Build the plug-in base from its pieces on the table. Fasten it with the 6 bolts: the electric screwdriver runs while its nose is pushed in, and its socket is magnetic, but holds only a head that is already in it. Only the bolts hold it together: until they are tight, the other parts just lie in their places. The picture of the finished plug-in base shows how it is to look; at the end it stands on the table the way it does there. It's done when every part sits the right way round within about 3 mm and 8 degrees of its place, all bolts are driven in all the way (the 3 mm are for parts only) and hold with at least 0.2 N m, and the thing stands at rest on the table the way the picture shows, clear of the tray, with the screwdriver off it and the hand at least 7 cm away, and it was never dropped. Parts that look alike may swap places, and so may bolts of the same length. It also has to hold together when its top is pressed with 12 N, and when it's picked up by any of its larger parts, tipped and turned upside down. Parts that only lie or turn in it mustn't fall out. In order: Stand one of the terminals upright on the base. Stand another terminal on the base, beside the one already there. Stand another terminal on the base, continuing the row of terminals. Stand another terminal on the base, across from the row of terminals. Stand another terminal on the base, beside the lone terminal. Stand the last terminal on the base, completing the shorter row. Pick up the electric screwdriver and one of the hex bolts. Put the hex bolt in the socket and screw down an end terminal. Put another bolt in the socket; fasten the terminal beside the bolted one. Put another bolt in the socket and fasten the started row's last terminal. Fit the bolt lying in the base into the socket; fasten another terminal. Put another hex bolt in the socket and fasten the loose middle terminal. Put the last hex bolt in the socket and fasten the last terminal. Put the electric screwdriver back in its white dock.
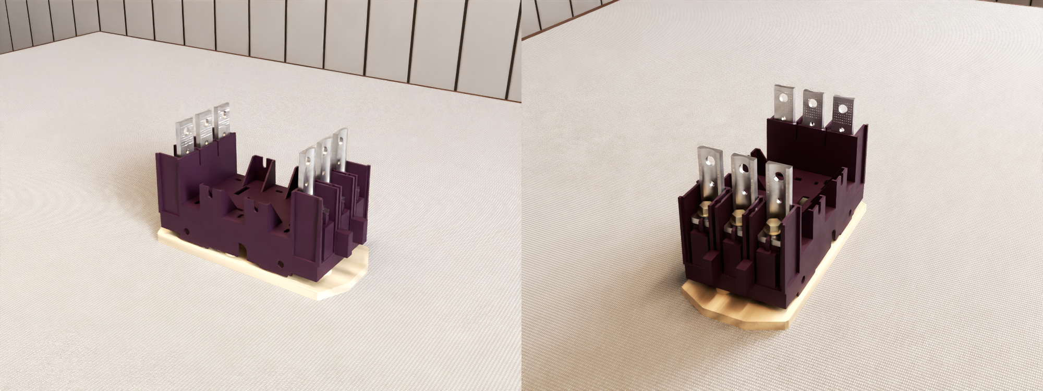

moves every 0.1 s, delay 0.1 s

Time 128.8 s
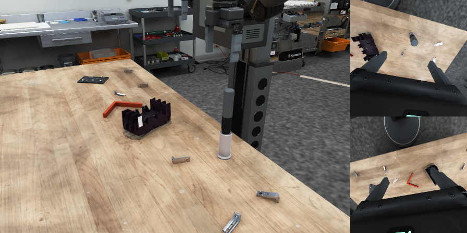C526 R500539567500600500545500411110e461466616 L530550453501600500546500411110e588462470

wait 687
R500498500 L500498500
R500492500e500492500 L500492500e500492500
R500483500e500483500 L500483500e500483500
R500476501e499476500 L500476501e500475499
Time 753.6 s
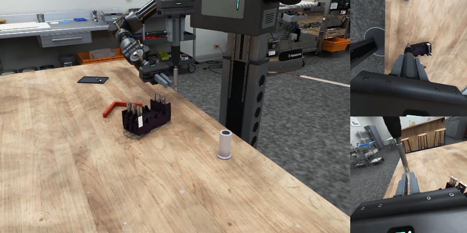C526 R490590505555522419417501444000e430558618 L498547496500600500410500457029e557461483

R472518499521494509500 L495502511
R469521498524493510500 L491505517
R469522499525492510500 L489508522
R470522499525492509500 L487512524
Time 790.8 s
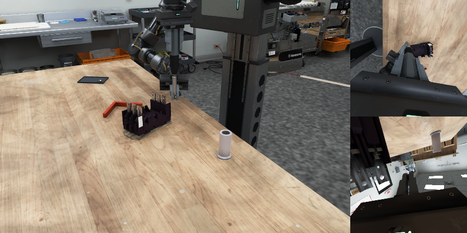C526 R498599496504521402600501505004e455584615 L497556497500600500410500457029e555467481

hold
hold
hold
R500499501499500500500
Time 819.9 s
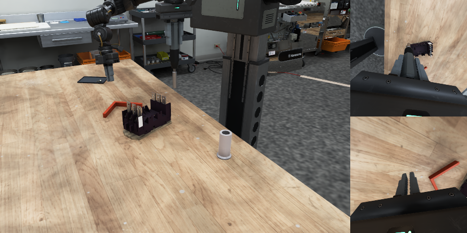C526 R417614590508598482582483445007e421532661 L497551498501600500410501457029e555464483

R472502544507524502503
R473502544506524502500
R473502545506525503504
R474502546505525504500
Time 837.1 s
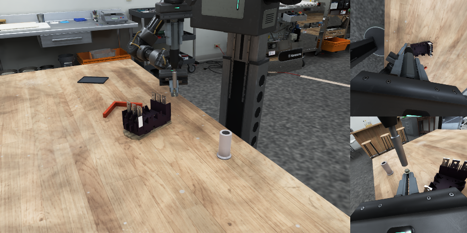C526 R497597499505530405400501495005e453583615 L497551498501600500410501457029e555464483

R500500495
hold
hold
hold
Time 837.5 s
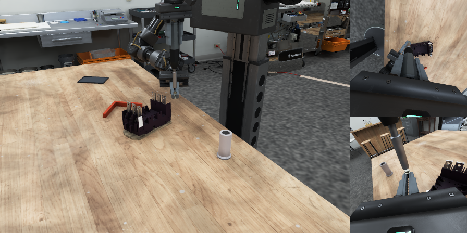C526 R497598497505530405400501495005e454583614 L497551498501600500410501457029e555464483

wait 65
R501500500499500500500
R501500500498500500500
R500500500497500501500
R499499500497500501500
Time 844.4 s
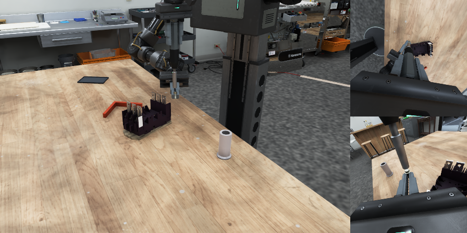C526 R497598497505528404400500495005e454584615 L497551498501600500410501457029e555464483

R500500500497500501500
R500500500497500500500
R501500500498500500500
hold
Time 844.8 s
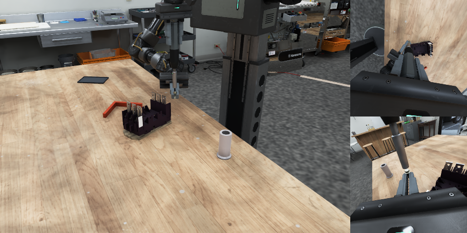C526 R497598497505524403400499495005e455584616 L497551498501600500410501457029e555464483

R500500500
hold
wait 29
L500500498
L501501495
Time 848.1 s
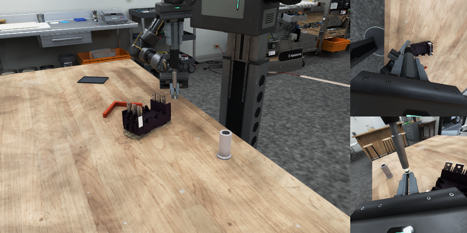C526 R497598497505524403400499495005e455584616 L497551498501600500410501457029e555464483

L501503495
L501504497
L501505499
R500499501 L500506500
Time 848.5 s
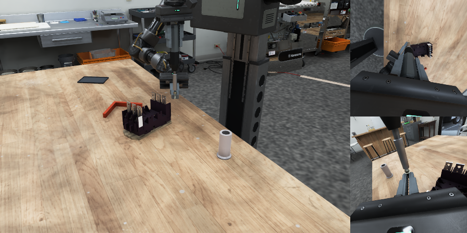C526 R497598497505524403400499495005e455584616 L497553496501600500410501457029e555465482

L500507501
L501508501
L501507500
L501505500
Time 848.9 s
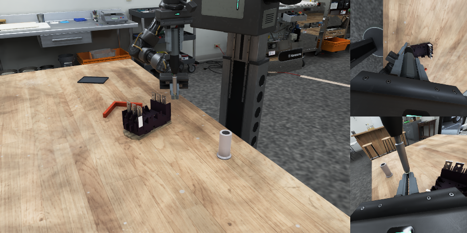C526 R497599497504526403400499495005e455584616 L497556496500600500410500457029e555467481

L501503500499500500500
hold
hold
hold
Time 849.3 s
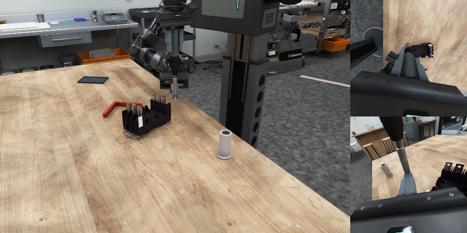C526 R497598497504525403400499495000e455584616 L497556497500600500410500457029e555467481

hold
hold
hold
hold
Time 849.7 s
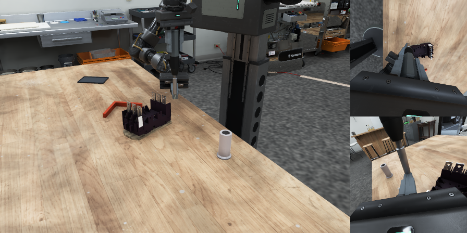C526 R497598497504525403400500495000e455585616 L497556496500600500410500457028e555467481

hold
hold
L501500500
L500498500
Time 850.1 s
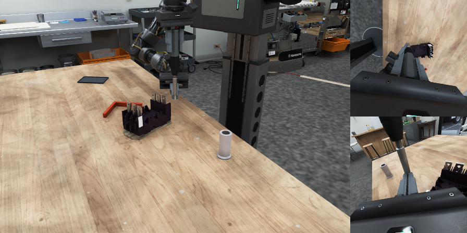C526 R497598497504525403400500495003e455584616 L497556496500600500410500457029e555467481

hold
hold
hold
L501499500
hold
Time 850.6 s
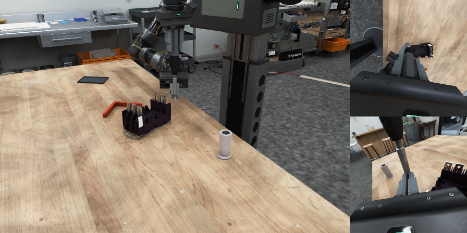C526 R497598497504524403400500495005e455584616 L497556496500600500410500457029e555467481

hold
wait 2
L500498501
hold
hold
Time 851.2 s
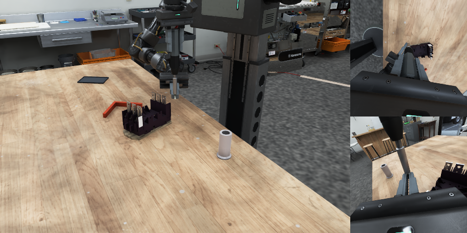C526 R497597497505524403400499495005e455584616 L497556496500600500410500457029e555467481

L500499500
hold
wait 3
L500497500
hold
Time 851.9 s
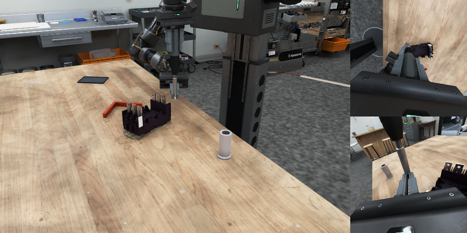C526 R497597497505524403400499495005e455584616 L497556496500600500410500457029e555467481

hold
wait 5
L500500500
L500501501
hold
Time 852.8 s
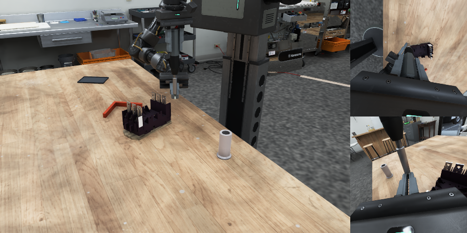C526 R497598497504524403400499495005e455584616 L497556496501600500410500457029e555467481

hold
hold
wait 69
R501500500500500500517
hold
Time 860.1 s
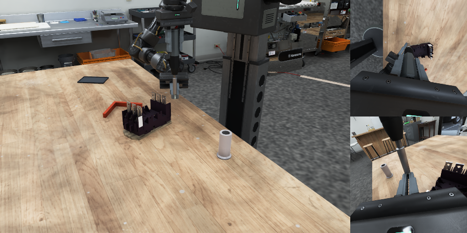C526 R497598497505524403400500495005e455584616 L497556496501600499410500457029e554467482

hold
hold
R500500501
R499499505
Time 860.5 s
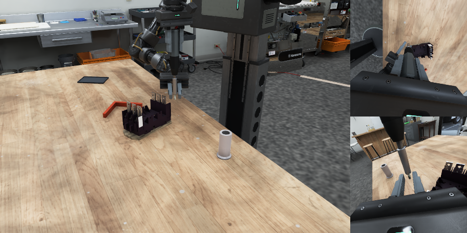C526 R498598497505524403400500495022e455585616 L497556497500600499410500457029e554467482

R499498510
R499496516
R499494519500500501478
R495494519502499501500
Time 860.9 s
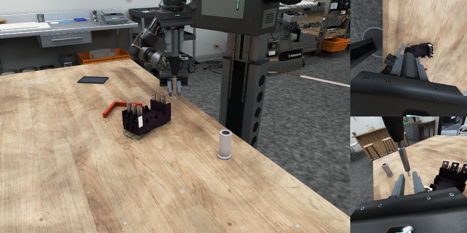C526 R497596503504525403400499495016e454584621 L497556497500600500410500457029e554467481

R491494516505497501500
R486493508510494502500
R482493501514491503500
R475495495517487503500 L500498500
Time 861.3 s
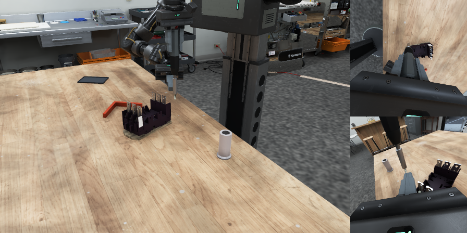C526 R492593507511537408401497487000e441573621 L497556497500600499410500457029e554467482

R468498492520484503500 L499497502
R463503493523482503500 L496496507
R462508495524480502500 L492495513e492495510
R463516495522479500500 L486494519
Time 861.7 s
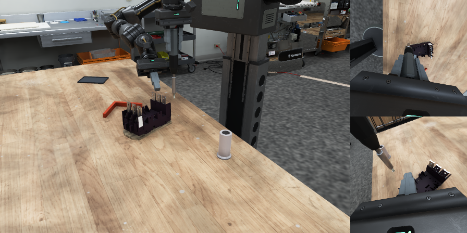C526 R477595503530562428408501462000e427547609 L496555499500600500410500457029e553466484

R465522495520479499500 L480494525
R470525494517480497500 L477495531
R478525493514483497500 L476496534
R488523493510487497500 L478498532
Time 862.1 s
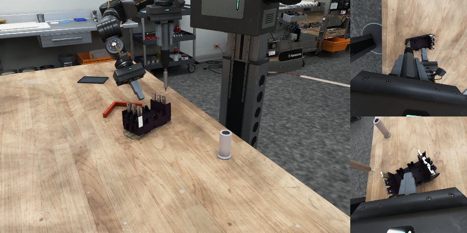C526 R465605501550575457422516439000e430536592 L486553511501600499410500457029e543466493

R496520493506492498500 L482502526
R502520494503496499500 L487507517
R507519494 L490511510
R508516494 L494514504e493508504
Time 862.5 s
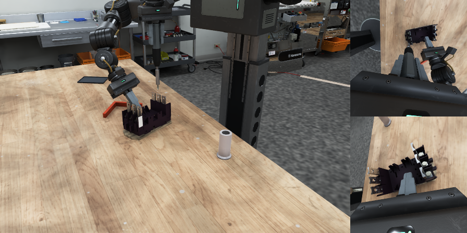C526 R465613498555576465428522434000e438537581 L480556519500600499410500457029e536469499

R507512495500500501500 L497517500
R505508497 L499517499
R504504498 L499515499
R502502499 L500512500
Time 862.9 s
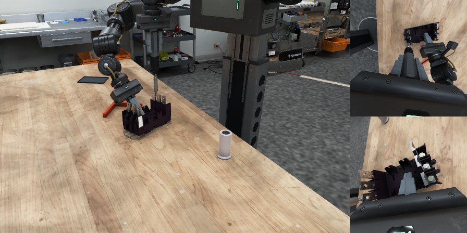C526 R467617496554576465428521434000e441539578 L479564519500600499410500457029e534474499

L500509500
L500505500
L500503501
hold
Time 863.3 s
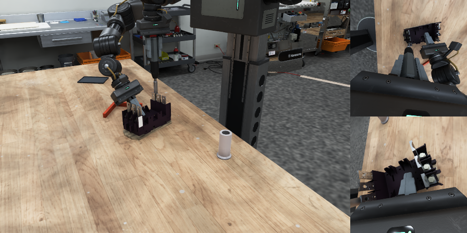C526 R467618496554576465428521434000e441539578 L478567519500600499410500457029e533476499

hold
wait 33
L500499499
L500500497
L500501498
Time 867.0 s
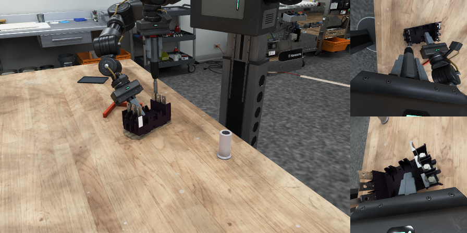C526 R467618496554576465428521434000e441539578 L478567519500600499410500457029e533476499

L500501499
L500501500
L500501500
L500501501
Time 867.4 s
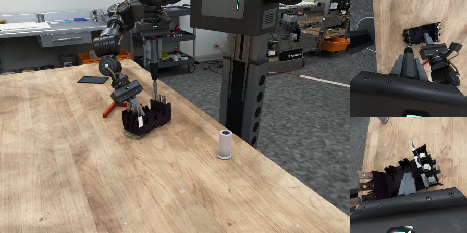C526 R467618496554576465428521434000e441539578 L478568518500600499410500457029e533477498

L500501500
L501502500
L501504500
L501504501
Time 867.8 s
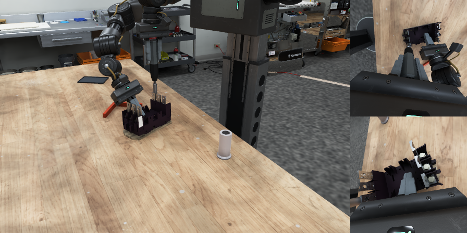C526 R467618496554576465428521434000e441539578 L478569518500600499410500457029e533478498

L500498500
hold
L500499500
hold
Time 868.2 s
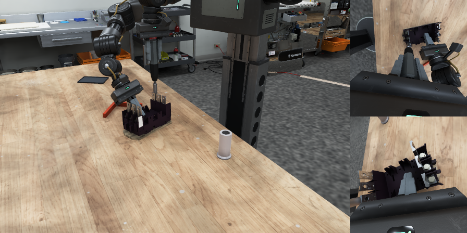C526 R467618496554576465428521434000e441539578 L478569518500600499410500457029e533478498

hold
hold
hold
hold
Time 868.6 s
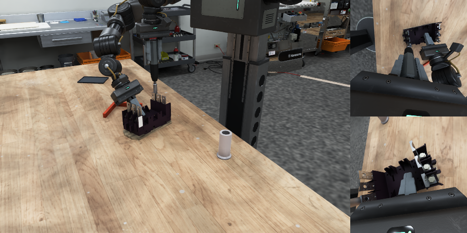C526 R467618496554576465428521434000e441539578 L478569519500600499410500457029e533478498

L501500501
hold
L500500502
hold
L501500502
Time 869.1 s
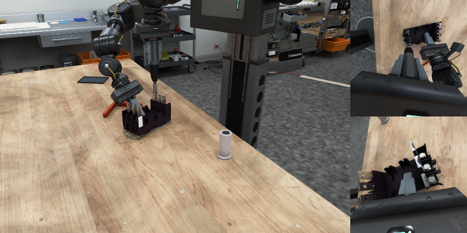C526 R467618496554576465428521434000e441539578 L478570519500600499410500457029e532478499

hold
L501500501
hold
L500500499
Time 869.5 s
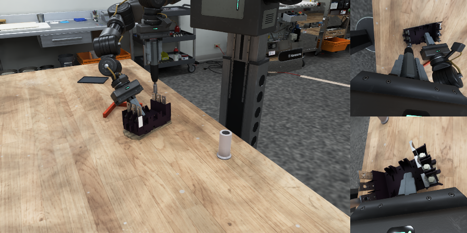C526 R467618496554576465428521434000e441539578 L478570519500600499410500457029e532478498

L500500498
hold
L501500499
hold
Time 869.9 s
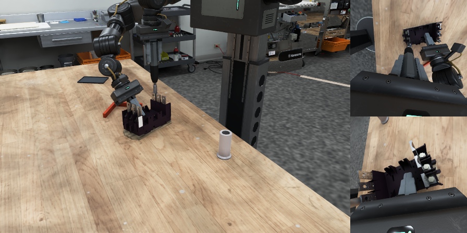C526 R467618496554576465428521434000e441539578 L478571519500600500410500457029e532479498

hold
hold
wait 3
Le498526489
R500500500 L500500500
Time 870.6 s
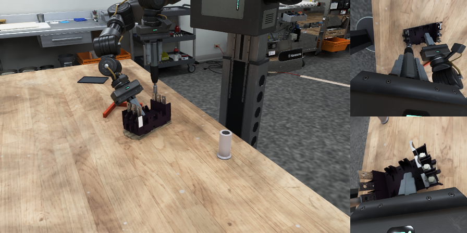C526 R467617496554576465428521434000e441539578 L478571519500600499410500457029e532483496

R500504500 L501504499
R501506500 L500505500
R501507501 L501505501
R501507501 L500505501
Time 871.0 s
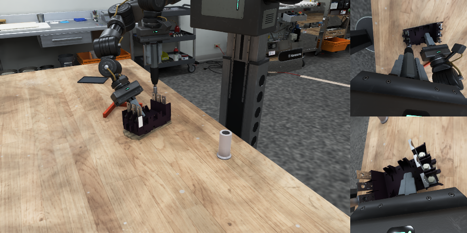C526 R467618496554576465428521434000e441540578 L478573519500600499410500457029e532487495

R501508501 L500506500
L500508499
hold
R500509501 L500505499
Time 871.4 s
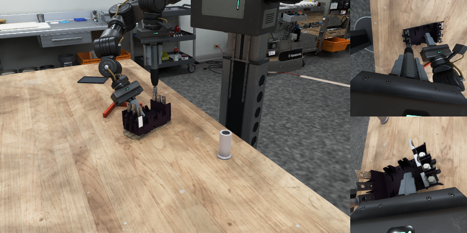C526 R467618496554576464428521434000e441540578 L478574519500600499410499457029e531488495

L500505499
L500506499
hold
L500507499
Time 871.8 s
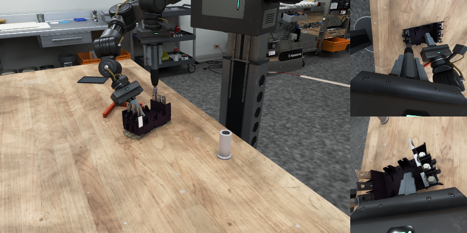C526 R467618496555576464428521434000e441540578 L478574519499600499410499457029e531488494

hold
hold
hold
L500507499
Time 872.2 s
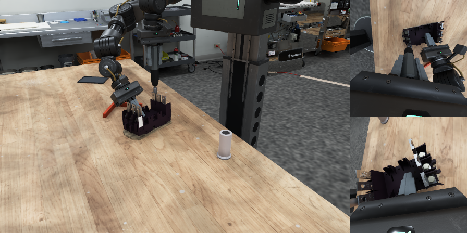C526 R467618496555576464428521434000e441540578 L478575519499600499410499457029e531488494

hold
hold
hold
L500507499
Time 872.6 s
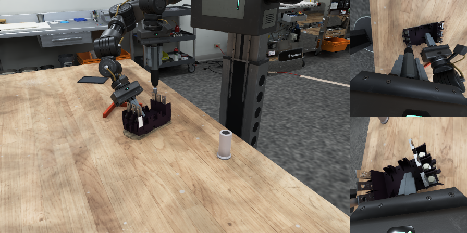C526 R467618496555576464428521434000e441540578 L478575519499600499410499457029e531489494

hold
L500507499
hold
hold
